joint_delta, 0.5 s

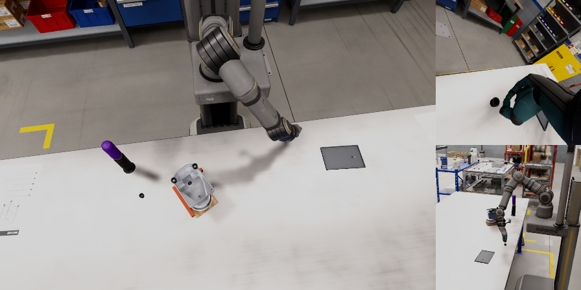R joints 7 56 37 112 15 26 -113, 323 252 29, 0 0 -100, -45 89 0, 0, tips 15 34 90, 16 45 91, 5 37 55. Torso joints 578. Base. Camera 754 -33 870, -46 0 -89, 9 100 -4

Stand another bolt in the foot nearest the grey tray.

R503523494501494484487500t501502499i501498499m500500500 B500500500
